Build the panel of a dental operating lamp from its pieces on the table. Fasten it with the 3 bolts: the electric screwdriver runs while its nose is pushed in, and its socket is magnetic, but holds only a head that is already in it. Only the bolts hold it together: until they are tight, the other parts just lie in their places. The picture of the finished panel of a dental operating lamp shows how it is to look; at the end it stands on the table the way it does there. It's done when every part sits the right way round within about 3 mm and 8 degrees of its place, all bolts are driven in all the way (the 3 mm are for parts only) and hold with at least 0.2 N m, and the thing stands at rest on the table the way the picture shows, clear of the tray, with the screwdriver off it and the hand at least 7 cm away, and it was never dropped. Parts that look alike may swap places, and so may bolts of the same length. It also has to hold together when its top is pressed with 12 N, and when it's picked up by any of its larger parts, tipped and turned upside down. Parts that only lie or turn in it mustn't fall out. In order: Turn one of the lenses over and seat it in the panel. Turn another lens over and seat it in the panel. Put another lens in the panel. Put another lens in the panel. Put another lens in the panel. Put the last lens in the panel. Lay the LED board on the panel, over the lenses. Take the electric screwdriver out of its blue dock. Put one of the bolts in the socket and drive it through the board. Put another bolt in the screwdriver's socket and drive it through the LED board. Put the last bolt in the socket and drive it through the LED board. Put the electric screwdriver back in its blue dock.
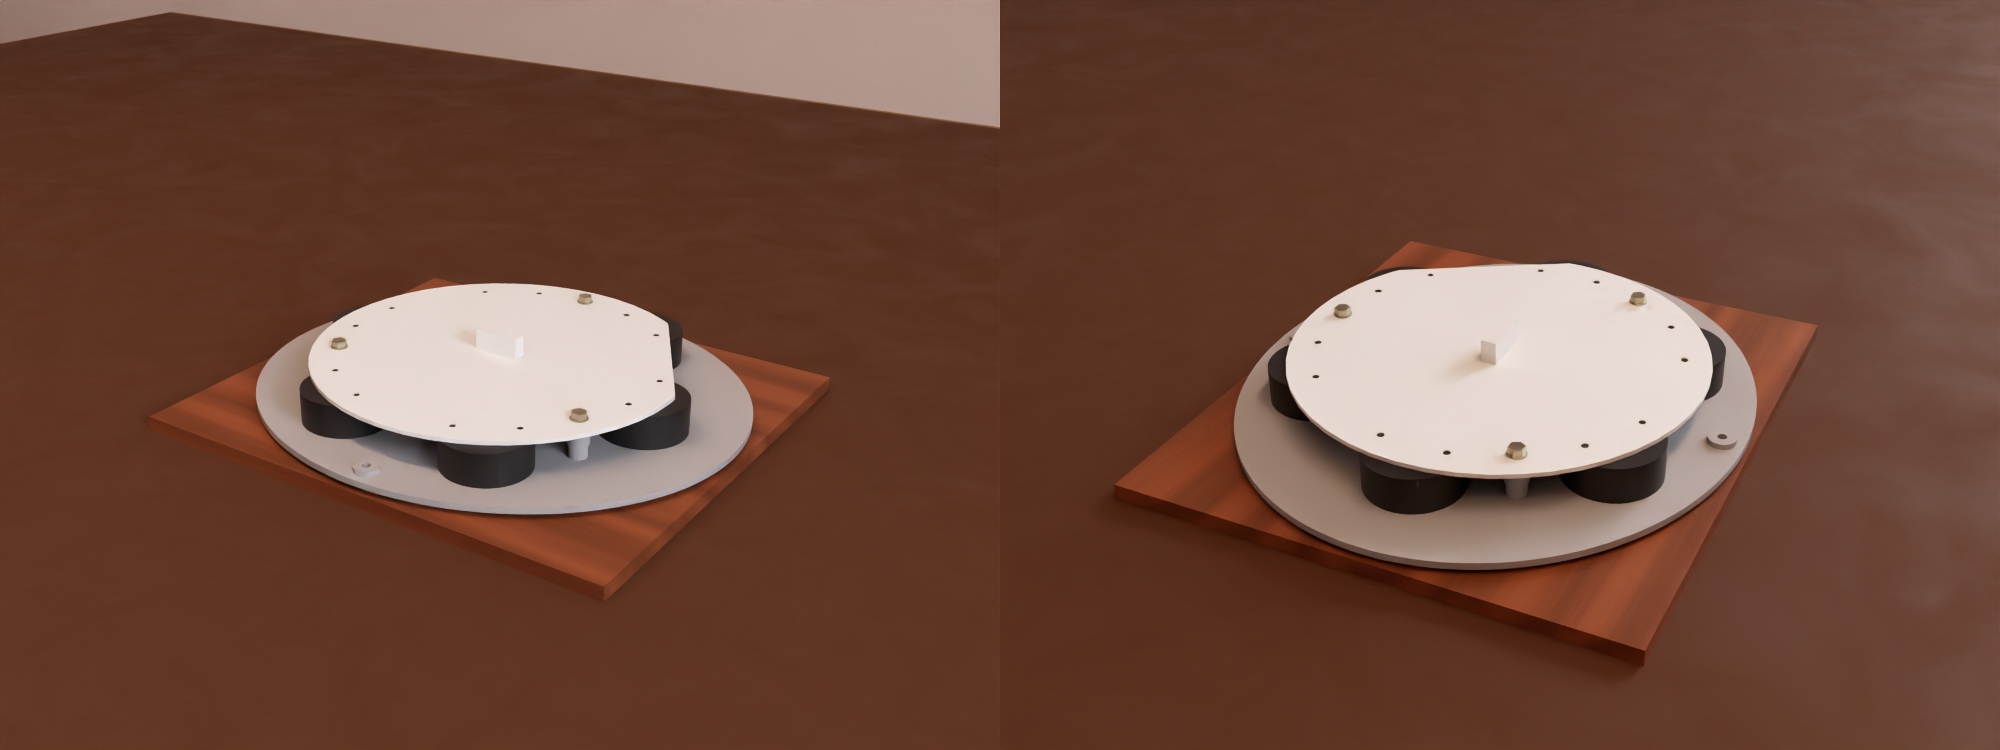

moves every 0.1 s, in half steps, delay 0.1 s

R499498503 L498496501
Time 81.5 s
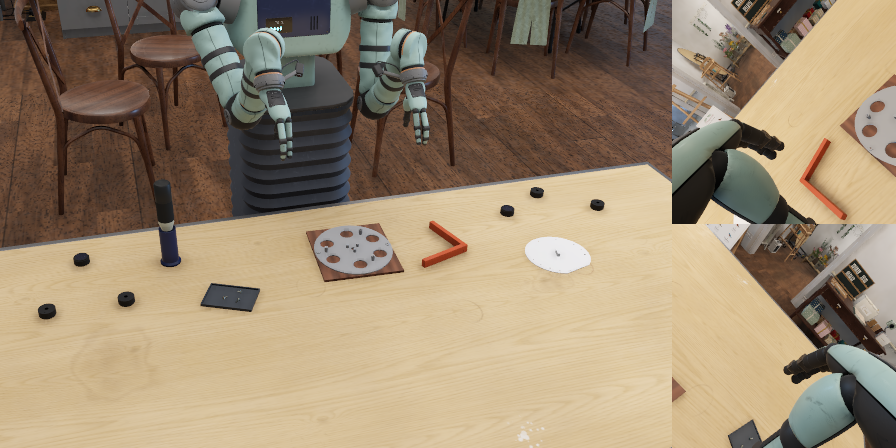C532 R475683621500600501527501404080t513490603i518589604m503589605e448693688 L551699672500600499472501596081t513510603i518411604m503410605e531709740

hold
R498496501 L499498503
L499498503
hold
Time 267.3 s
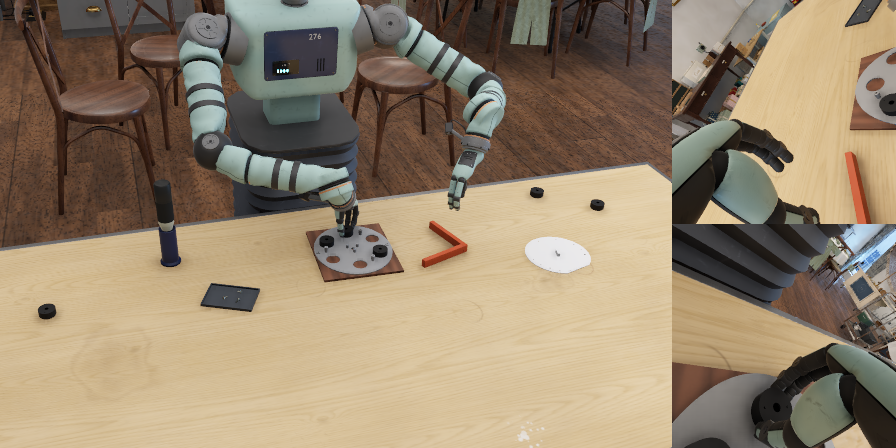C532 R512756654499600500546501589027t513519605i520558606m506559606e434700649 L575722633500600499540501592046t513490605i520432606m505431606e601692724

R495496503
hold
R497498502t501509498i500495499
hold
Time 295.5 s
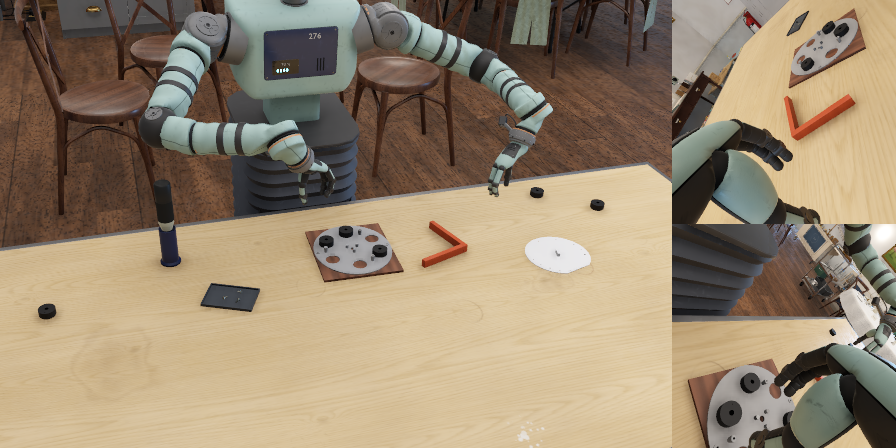C532 R491722635500600500577500563045t513510605i520568605m505568605e407682640 L609734671499600499563502578050t513492605i520430606m505429606e604688756

R428486436500526500500 L562524574502514499500
R426494438501528502500 L562524574502516499500
R426496438501528502500 L565522575502516499500
R425500436500526500500 L565520575502514499500
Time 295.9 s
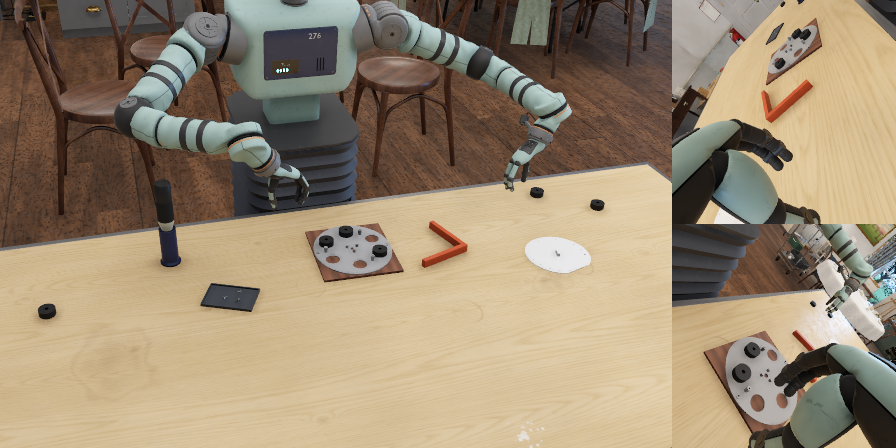C532 R476720621500600501589500546045t513510605i520568605m505568605e393678642 L623740687499600498571502570050t513492605i520430606m505429606e603688762

R425504436500526500500 L561518573502514499500
R424506439500526500500 L556518569503514498500
R424506439498528501500 L549516564503512498500
R430506440498526501500 L537512548502508499500
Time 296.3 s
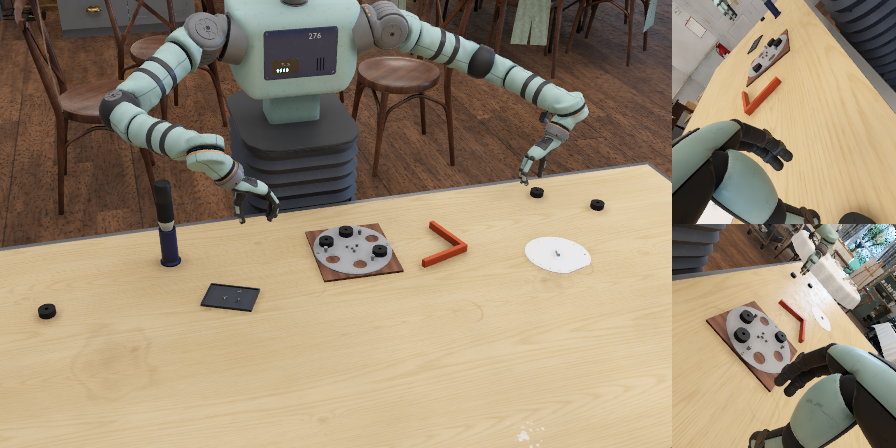C532 R459721606500600501596500527045t513510605i520568605m505568605e384676646 L637745703499600499578502562050t513492605i520430606m505429606e603687762

R437506447500522500500 L523506530502506499500
R455504462500516500500 L511502514
R472502477498510501500
R485500491
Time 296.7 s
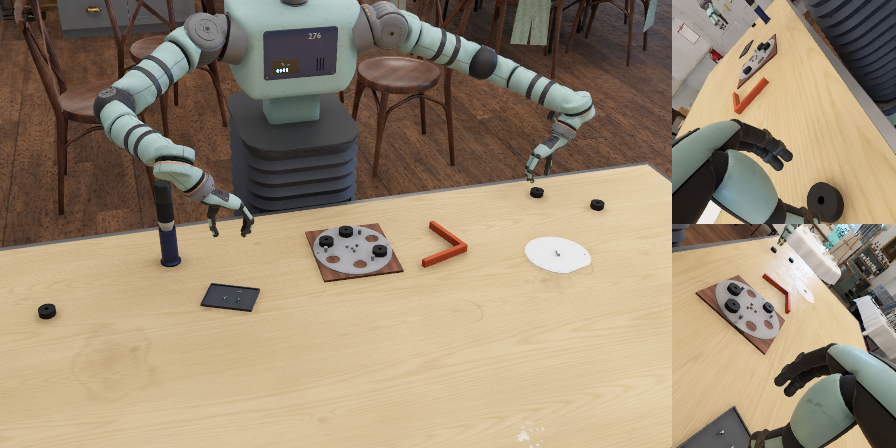C532 R448723596500600502599499512045t513510605i520568605m505568605e381675648 L641746708499600499580501559050t513492605i520430606m505429606e604687760

hold
R498496501
hold
hold
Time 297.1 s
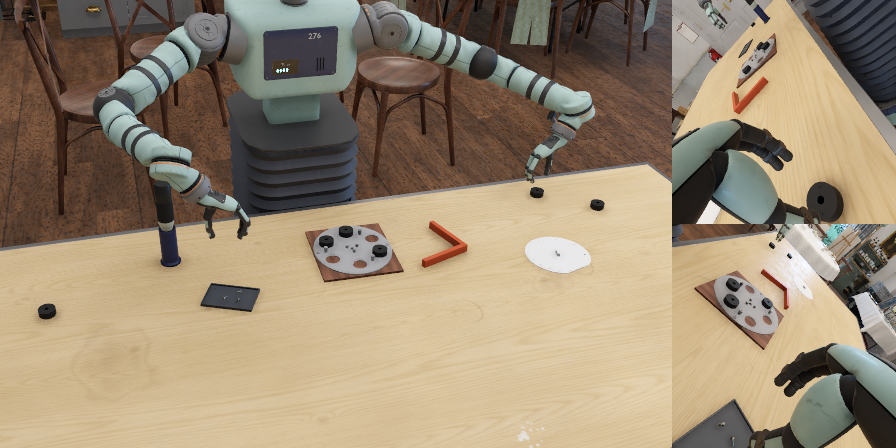C532 R447723595500600501599500511045t513510605i520568605m505568605e381675649 L641746708499600500580501559050t513492605i520430606m505429606e604687760

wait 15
L499502503
L502510503
L502520503
L503532505
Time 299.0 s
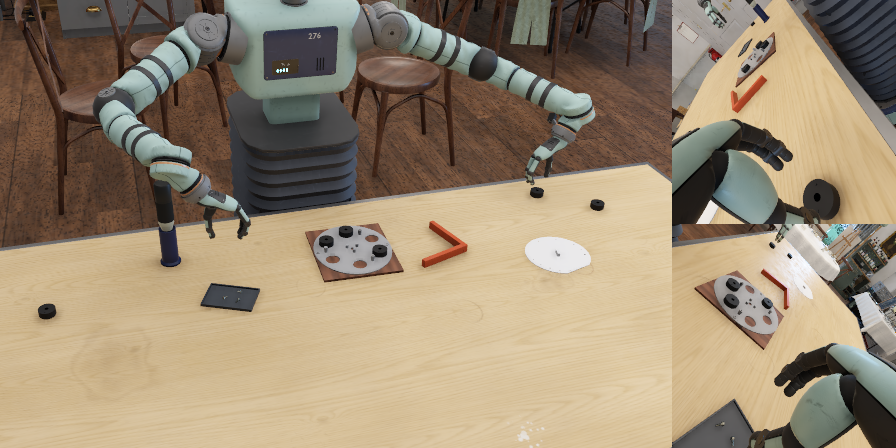C532 R447723595500600501599500511045t513510605i520568605m505568605e381675649 L642749709499600500580501559050t513492605i520430606m505429606e604688759

L505536504
L502532503
L500522500
L498512501
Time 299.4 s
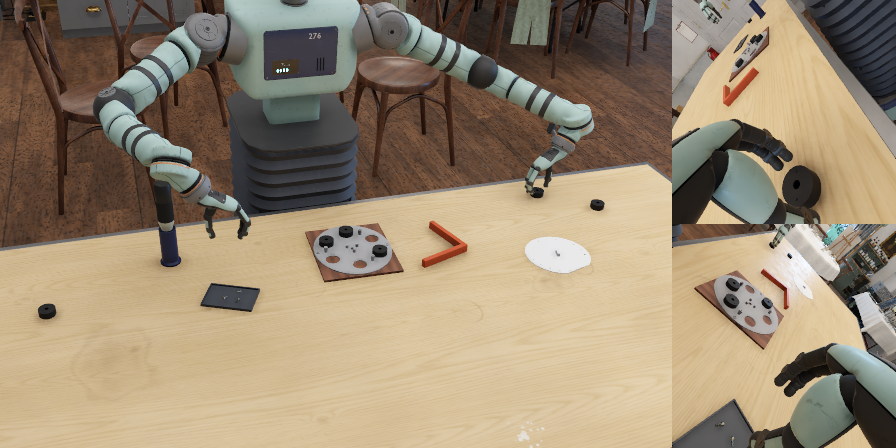C532 R447723595500600501599500511045t513510605i520568605m505568605e381675649 L643757709499600499580501559050t513492605i520430606m505429606e603691753

L498504501
hold
hold
Lt500497500i500503500m500504500
Lt500492500i500508500m500509500
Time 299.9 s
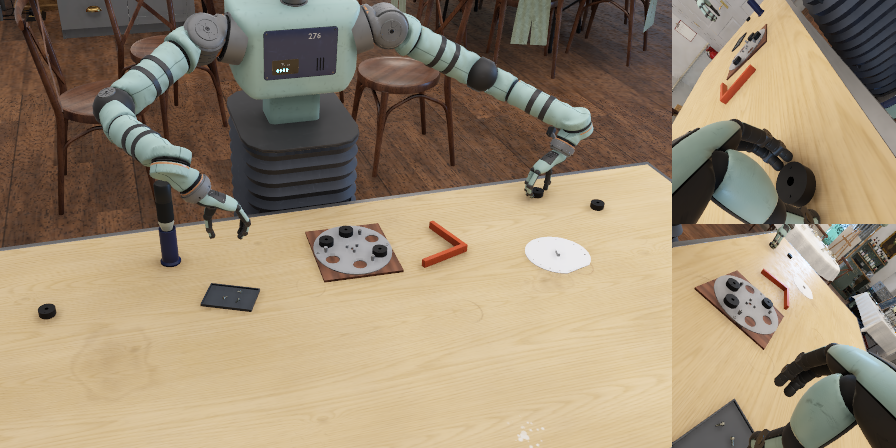C532 R447723595500600501599500511045t513510605i520568605m505568605e381675649 L643758709499600500580501559050t513492605i520430606m505429606e603692752

Lt500489500i500511500m500512500
Lt500489500i500512500m500513500
Lt500489500i500513500m500513500
Lt500498499i500502499m500501499
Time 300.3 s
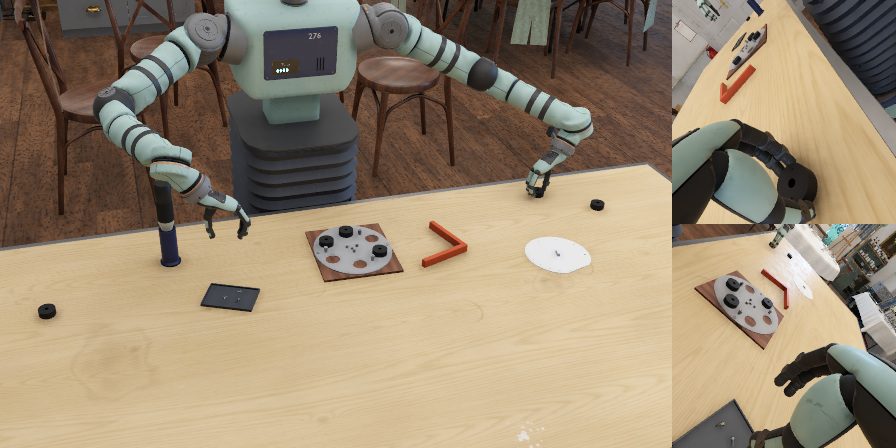C532 R447723595500600501599500511045t513510605i520568605m505568605e381675649 L643758709499600500580501559032t513483605i520439606m505440606e603692752

Lt501493498i500501499m500501498
Lt501489497i499501498m500502497
Lt501490498i499503499
Lt501490499i499506499m500506499
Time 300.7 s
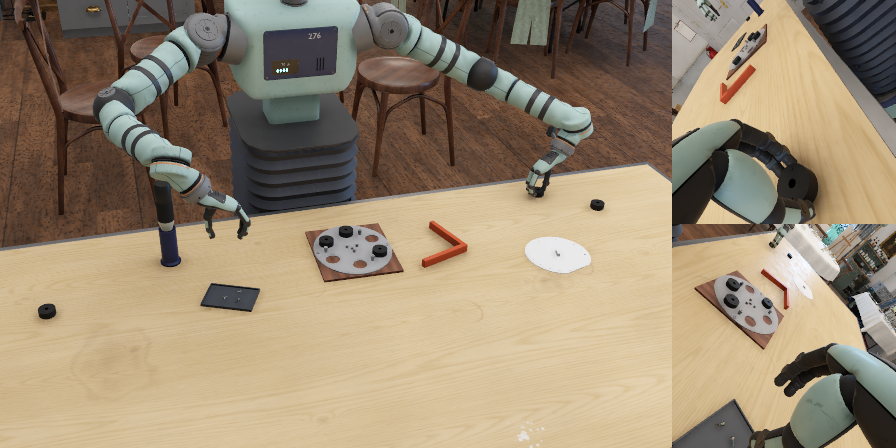C532 R447723595500600501599500511045t513510605i520568605m505568605e381675649 L643758709499600500580501559031t513483605i520440606m506440606e603692752

hold
hold
Lt500490498
hold
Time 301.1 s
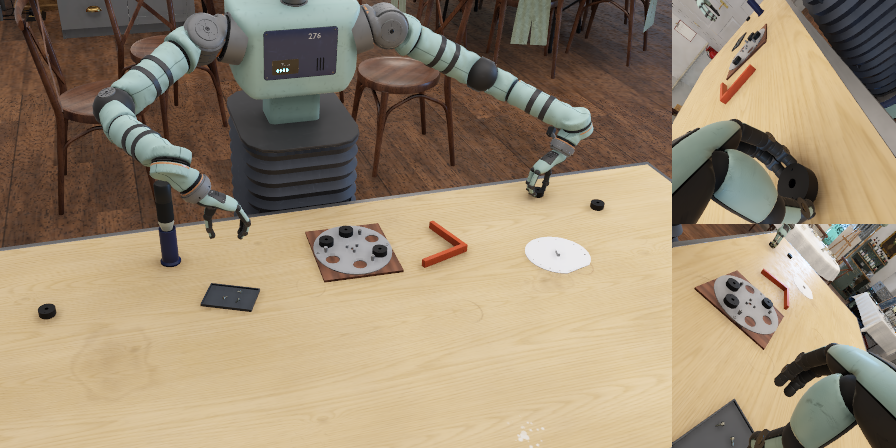C532 R447723595500600501599500511045t513510605i520568605m505568605e381675649 L643758709499600500580501559030t513483605i520440606m506441606e603692752

hold
hold
Lt501490498
hold
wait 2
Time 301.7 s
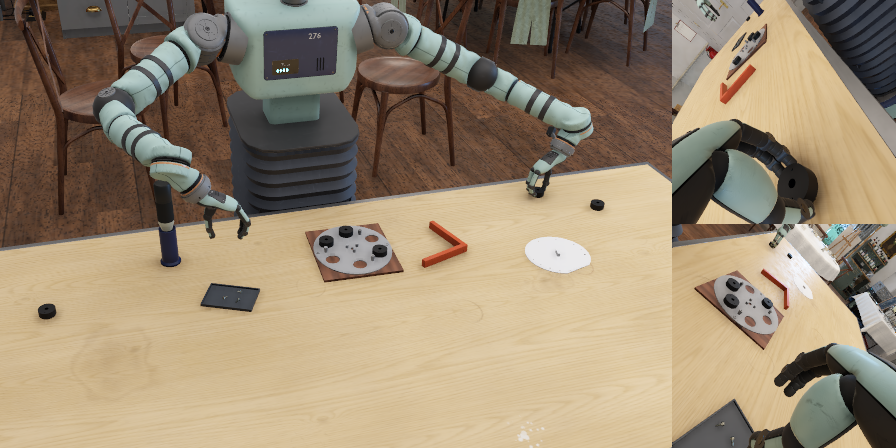C532 R447723595500600501599500511045t513510605i520568605m505568605e381675649 L643758709499600500580501559030t513483605i520440606m506441606e603692752

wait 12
L498490501
L498482501
L497470502
L494456499
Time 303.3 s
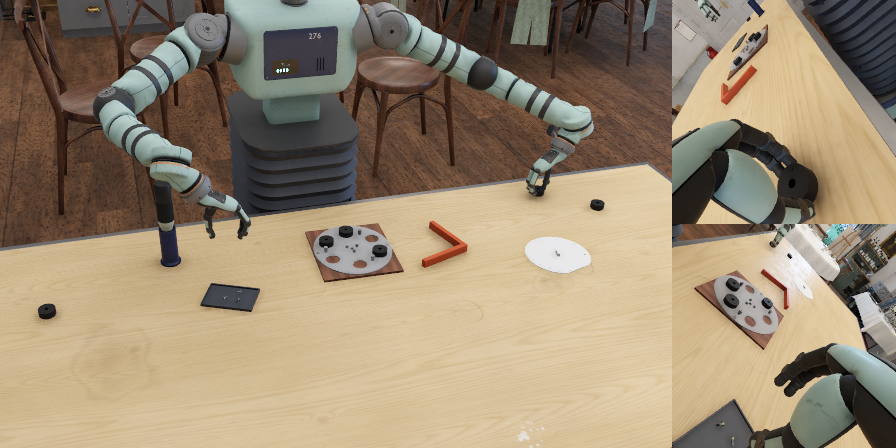C532 R447723595500600501599500511045t513510605i520568605m505568605e381675649 L643757709499600500580501559030t513483605i520440606m506441606e603692753

L481454493500504500500
L464458484500508500500
L445468473499510503500m500505498
L431480460499512503500
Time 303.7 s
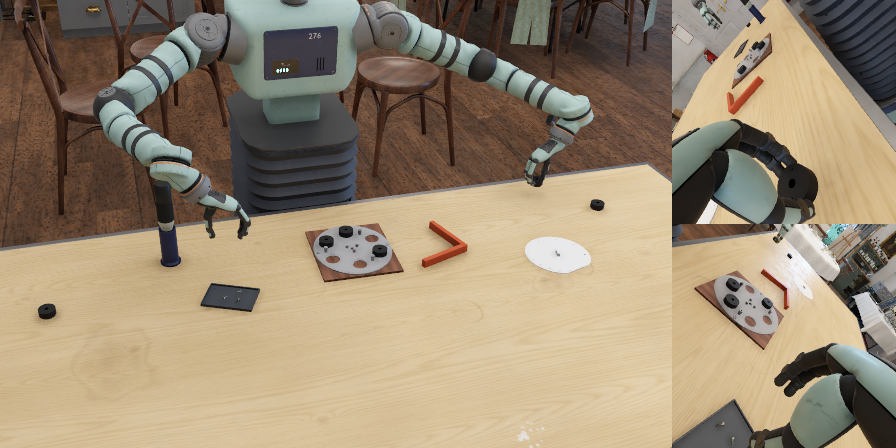C532 R447723595500600501599500511045t513510605i520568605m505568605e381675649 L639748707500600500582500557030t513483605i520440606m506441606e603688760

L419486453498514501500
L416488451498516501500
L415490449499516503500
L413490450499516503500
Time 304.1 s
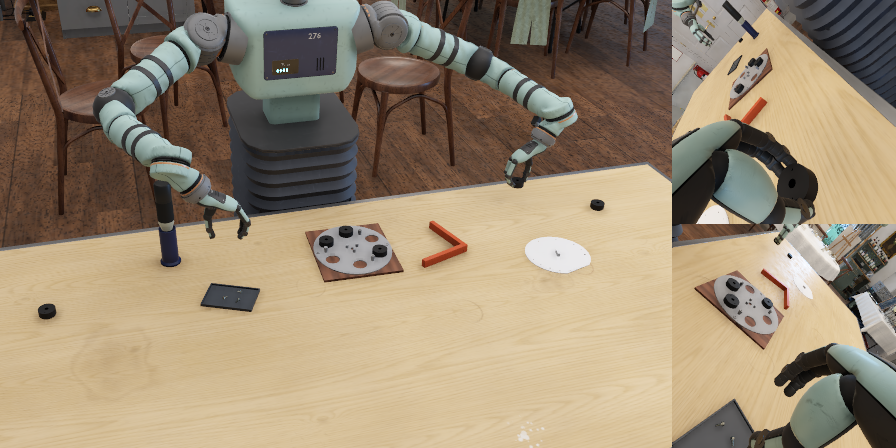C532 R447723595500600501599500511045t513510605i520568605m505568605e381675648 L623745697500600500588500548030t513483605i520440606m506441606e602689763

L412490449497516502500
L411492447497516502500
L412494449498516501500
L413494450498516501500
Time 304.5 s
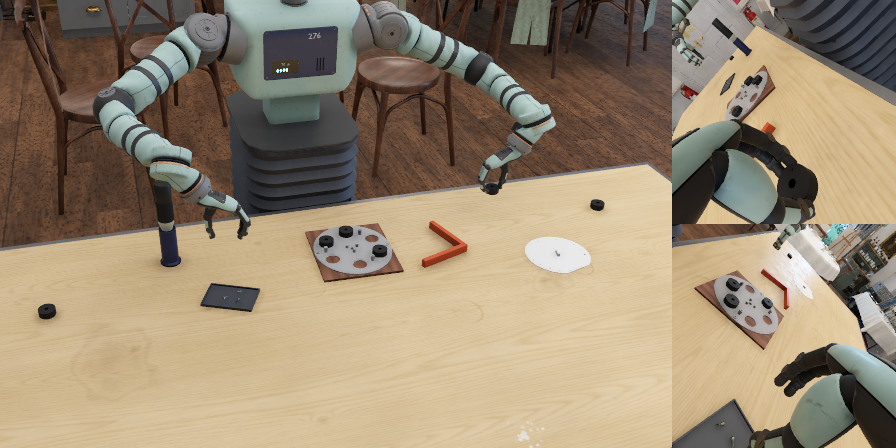C532 R447723595500600501599500511045t513510605i520568605m505568605e381675648 L604744685499600500593501537030t513483605i520440606m506441605e602692759

L414496452499516503500
L414498452499516503500
L413496450498516501500
L416494451498514501500e483528442
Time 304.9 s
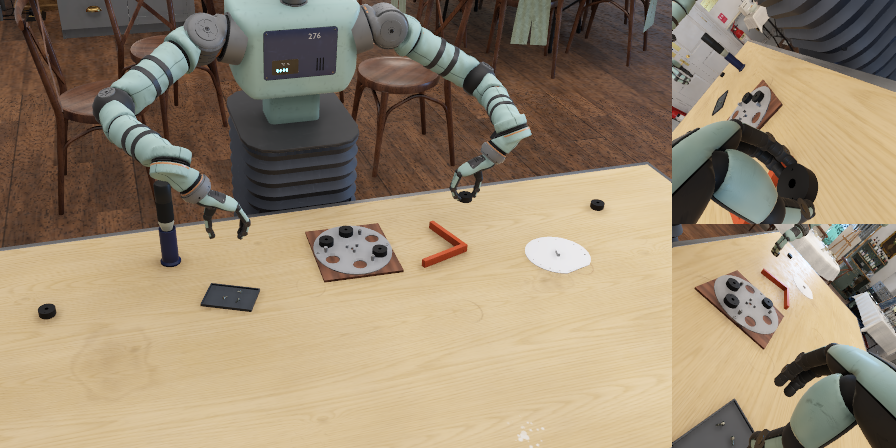C532 R447723595500600501599500511045t513510605i520568605m505568605e381675649 L582744673499600500597501523030t513483605i520440606m506441605e600697746

L417494453498514501500
L414494452498516501500
L413496450498516501500
L413498450498516501500
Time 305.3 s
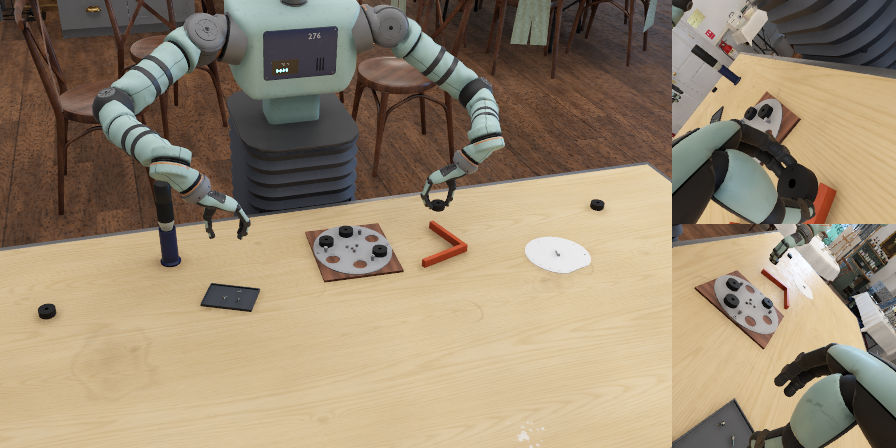C532 R447723595500600501599500511045t513510605i520568605m505568605e381675649 L566743663498600500599502513030t513483605i520440606m506441605e597701735

L414498452498516501500e459522426
L416500451498514501500
L416500451498514501500
L416500451498516501500
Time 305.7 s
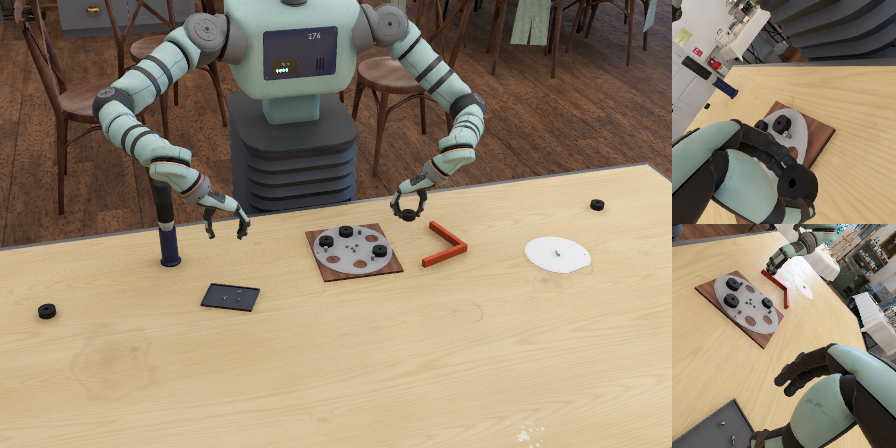C532 R447723595500600501599500511045t513510605i520568605m505568605e381675649 L547744651498600500600502501030t513483605i520440606m506441605e589705719

L417502453498516501500
L417504453498514501500
L415502454498514501500
L416500455498516501500e425498436
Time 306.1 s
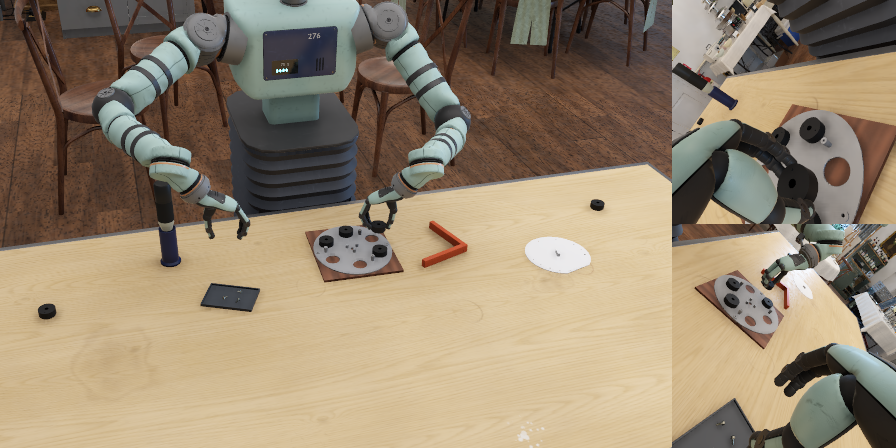C532 R447723594500600501599500511045t513510605i520568605m505568605e381675649 L528745640498600500599503489030t513483605i520441606m506441605e577706702

L420502458498516501500
L423504458498514501500
L437508463497512499500
L454516472496508500500
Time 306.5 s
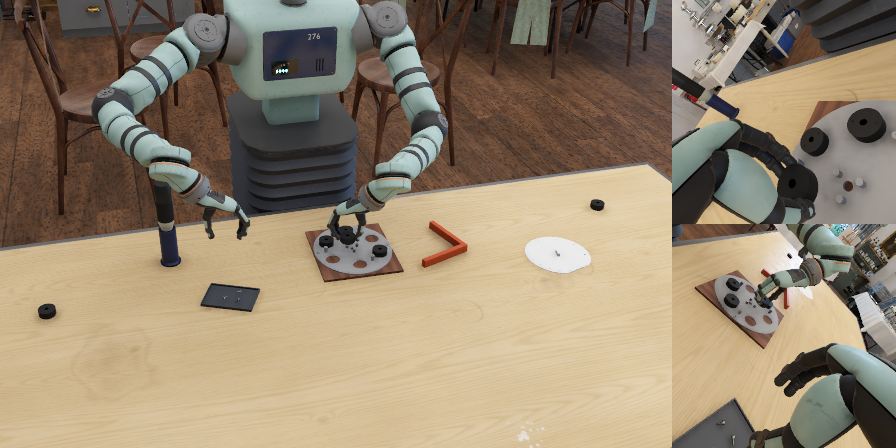C532 R446723594500600501599500511045t513510605i520568605m505568605e380675649 L507747628497600501597503476030t513483605i520441606m506441605e556702685

L472524485497504502500
L488528496
L498524501
L504516502
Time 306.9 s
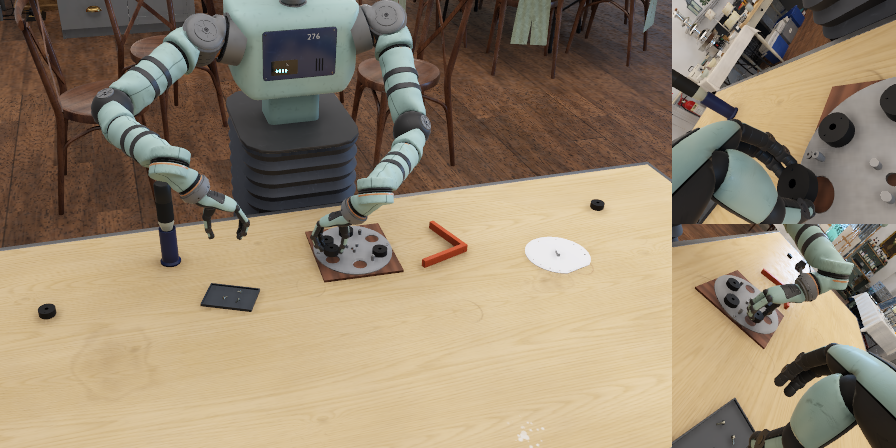C532 R446723594500600501599500511045t513510605i520568605m505568605e380675649 L502753625497600500596503473030t513483605i520441606m506441605e550702683

L504508502
hold
hold
hold
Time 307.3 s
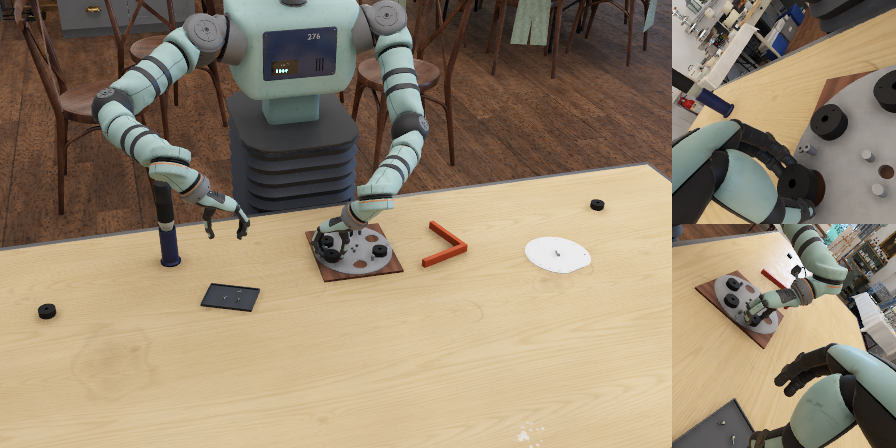C532 R446723594500600501599500511045t513510605i520568605m505568605e380675649 L502755625497600500596503473030t513483605i520441606m506441605e549703684

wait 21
L500498504
L501498506501500497500
L503500505502502496500
L503502505
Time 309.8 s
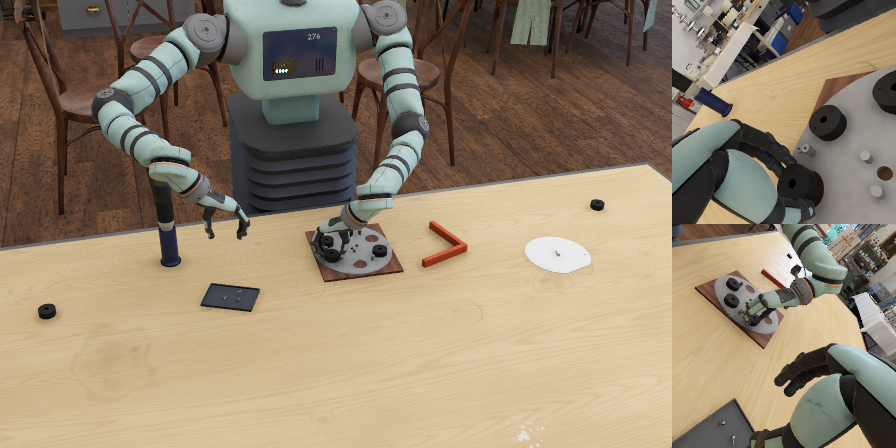C532 R446723595500600501599500511045t513510605i520568605m505568605e380675649 L502755625498600500596502473030t513483605i520441606m506441605e550703684

L503502505501500497500
L503502505501500497500
L502502503
L502502503
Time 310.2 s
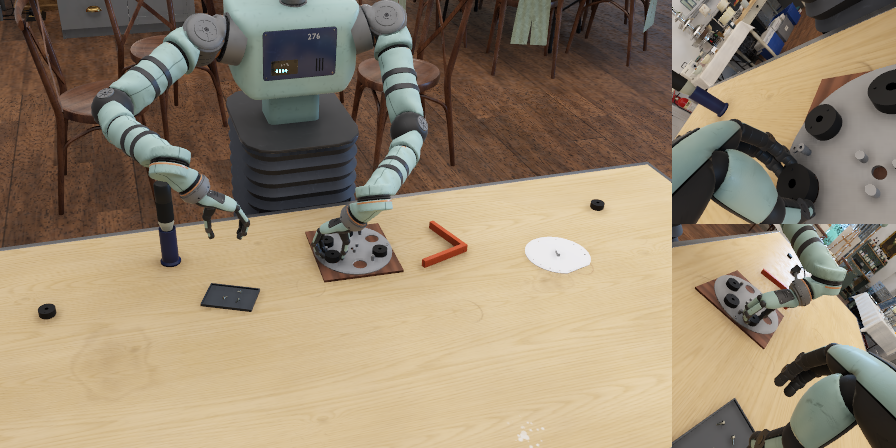C532 R446723595500600501599500511045t513510605i520568605m505568605e380675649 L502756625499600501596501472030t513483605i520441605m506441605e549702683

hold
Lm500504499
hold
hold
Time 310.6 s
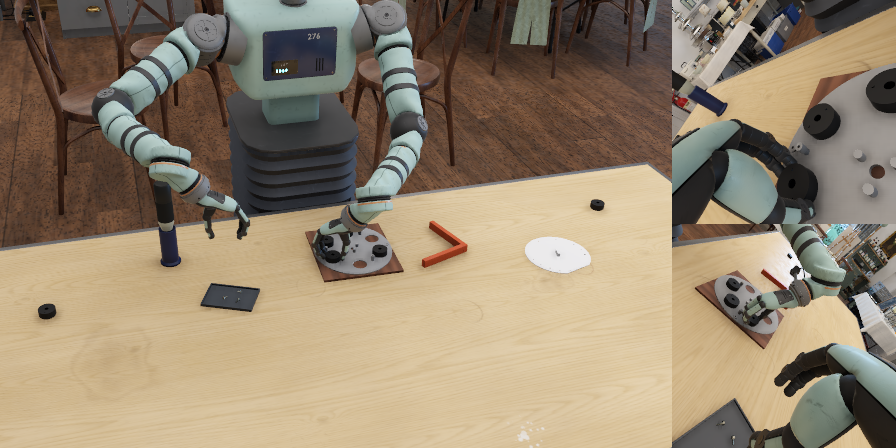C532 R446723595500600501599500511045t513510605i520568605m505568605e381675649 L503756625500600501596501472030t513483605i520441605m506441605e549702683

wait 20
Lt500490498
hold
hold
Lt500493499i500503499m500503499
Lt500498500i500501500m500501500
Lt500501500i500499500m500499500
Lt500501500i500499500m500499500
Lt500502500i500498500m500498500
Lt500502500i500497500m500497500
Lt500506500i500493500m500493500
Li500493500m500493500
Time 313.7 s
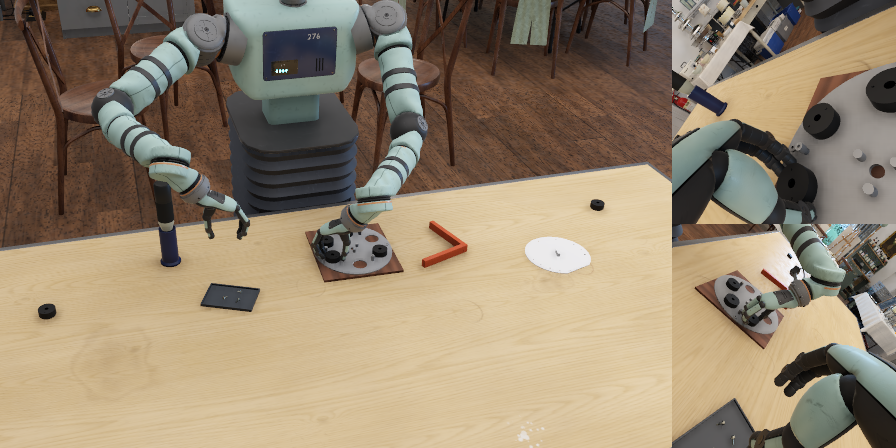C532 R446723594500600501599500511045t513510605i520568605m505568605e380675649 L503757625500600501596501472035t513486605i520438606m506439605e549703683

Lt500503500
hold
hold
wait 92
R500496504500502500500
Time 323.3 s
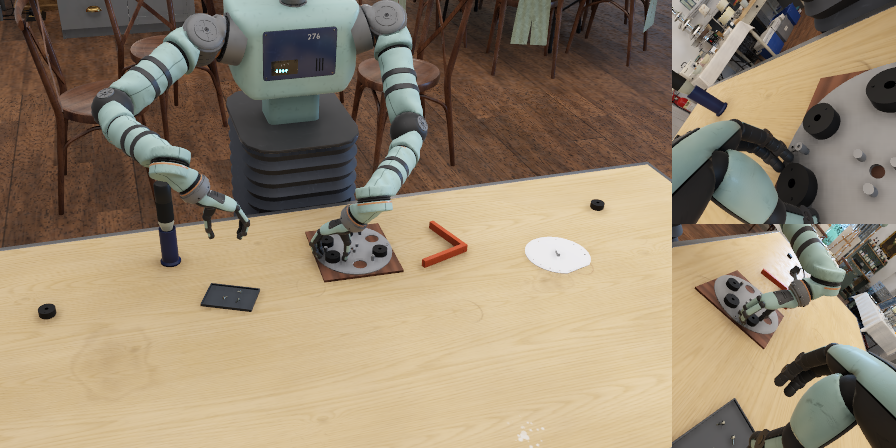C532 R446723594500600501599500511045t513510605i520568605m505568605e380675649 L503757625500600501596501472046t513490605i520432606m506432605e549703683

R497488502500504500500 L502488503
R493476500500508500500t500499500i500501500m500501500 L504476502
R486458500500518500500 L509464504500498500500
R478440499500526500500i500502500 L517454504500496500500
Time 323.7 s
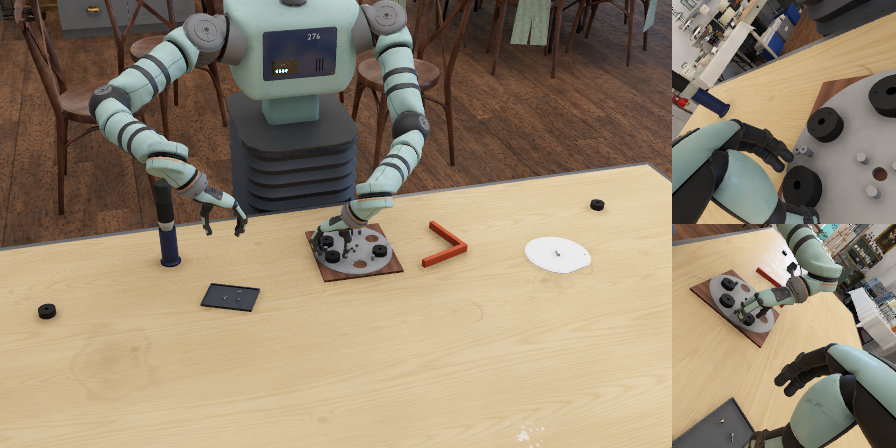C532 R444718594500600501600500503046t513510605i520569605m505569605e377672650 L503752625500600501596501473046t513490605i520431606m506432605e551702684

R474426500500530500500t500499500m500501500 L535452507500490500500
R472416496500534500500t500498500m500502500 L555454509500484500500
R466418495500536500500 L575456508501478502500
R457428496500536500500t500499500m500501500 L591460507501474502500
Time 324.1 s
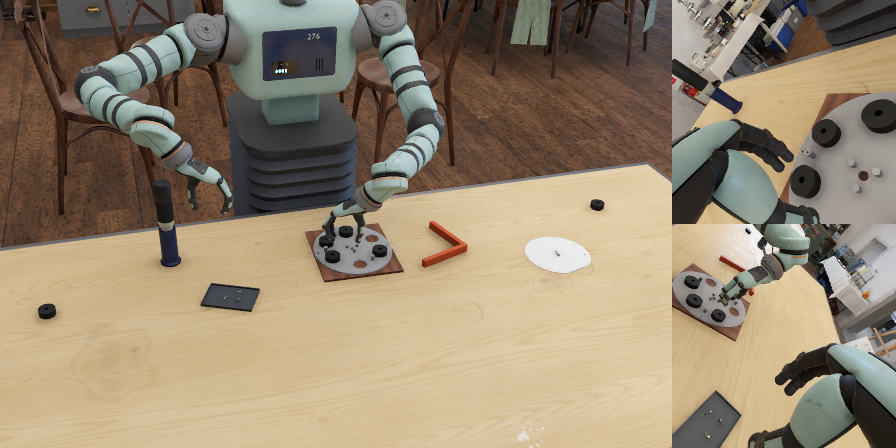C532 R438703593500600501598500481048t513509605i520570605m505570605e372664653 L512743626500600501598500482046t513490605i520431606m506432605e559701686

R446444493500536500500 L598464510500474500500
R436462488500536500500 L596466511500472500500
R424480488501536502500 L593468510500472500500
R417492488501536502500 L594468512501474502500
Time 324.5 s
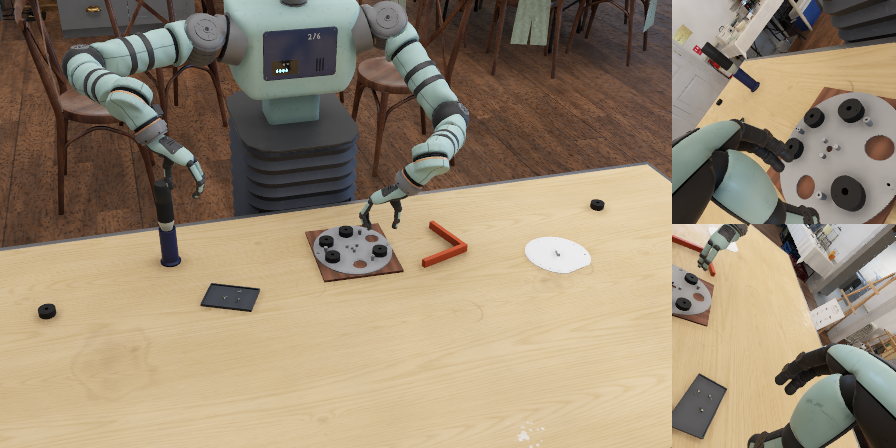C532 R425693590500600501589500454049t513508605i520570605m505571605e364655660 L533736628499600500600501503046t513490605i520431606m506432605e575700694

R414496487500536500500 L596468511501474502500
R413498485500536500500 L597468508500472500500
R415498484498536501500 L594468508500472500500e537484533
R415498484499536503500 L592466509500472500500
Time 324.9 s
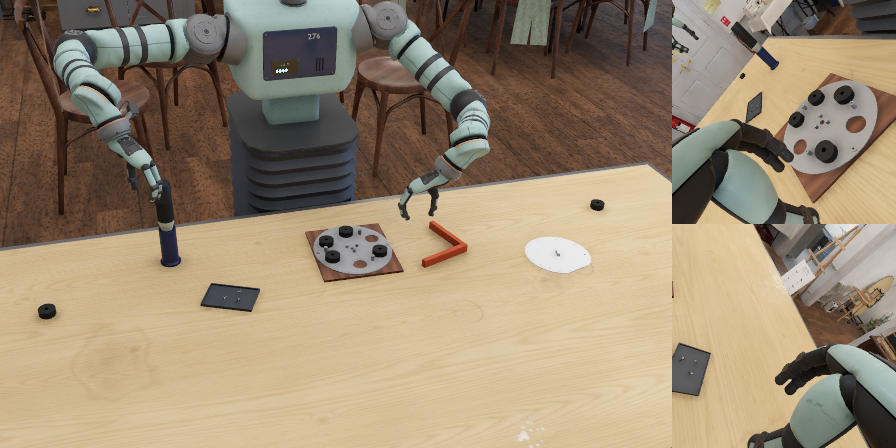C532 R406693586501600501572500431049t513508605i520570605m505571605e359650668 L555729630499600500597501524046t513490605i520431606m506432605e588696703

R414498487501536502500 L586468510500474500500
R413498485500536500500 L578472508501478497500
R414496483498536501500 L557480505501484497500
R413498481499536503500 L535486504500490500500
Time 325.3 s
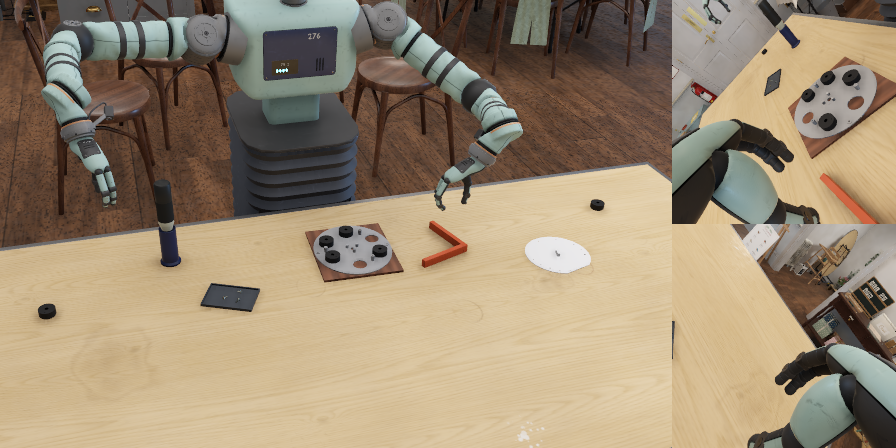C532 R386693582501600501551501414049t513508605i520570605m505571605e356646673 L573723632499600500591501542046t513490605i520431606m506432605e595691710

R416500482501536502500e502494499 L518492503
R421502486500536500500
R432514488498536501500
R444536490499536503500
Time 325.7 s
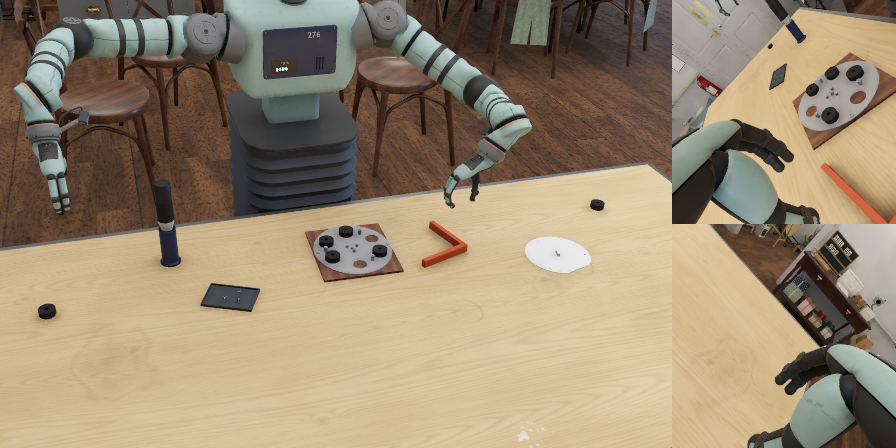C532 R366695578502600501521501402049t513508605i520570605m505571605e356645673 L576722632499600500590501544046t513490605i520431606m506432605e596690711

R461556494499536503500
R473572498499536503500
R480578498498536501500
R484582501500536500500
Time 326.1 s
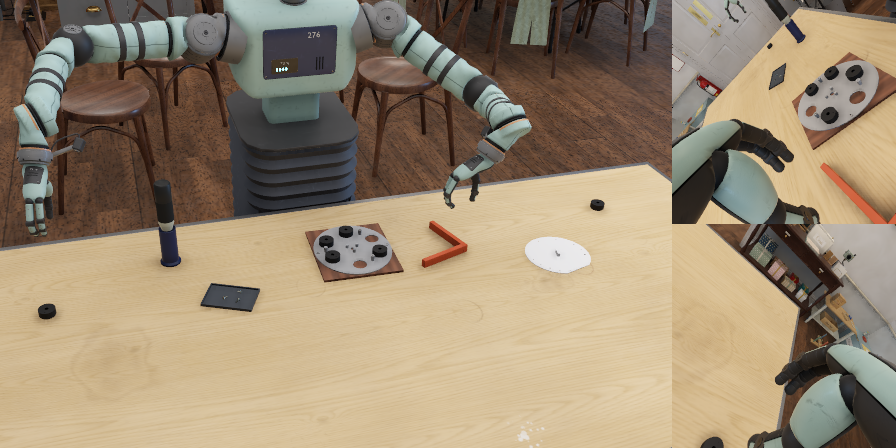C532 R358711576501600501493501400049t513508605i520570605m505571605e356650672 L576722632499600500590501544046t513490605i520431606m506432605e596690711

R486584500501536502500
R487584498499536503500
R487584498498536501500
R487584498498536501500
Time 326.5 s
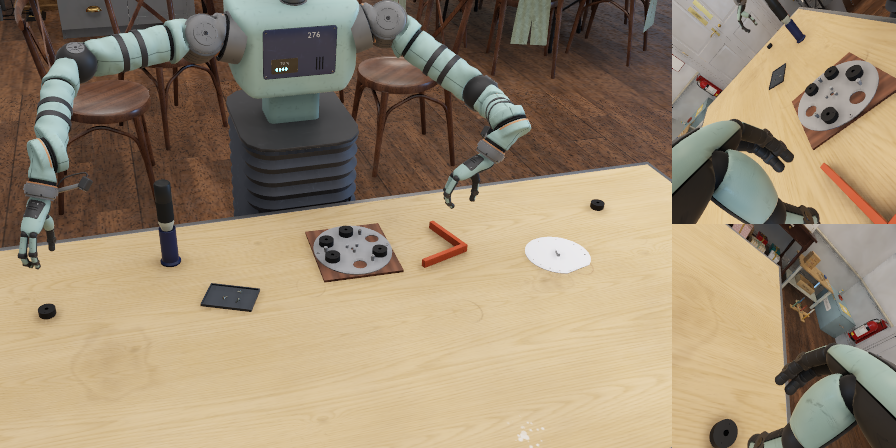C532 R354727576501600501469502405049t513508605i520570605m505571605e358656669 L576722632499600500590501544046t513490605i520431606m506432605e596690711

R487578498498534501500
R488568500501530502500
R494550501501522502500
R498532501498512501500
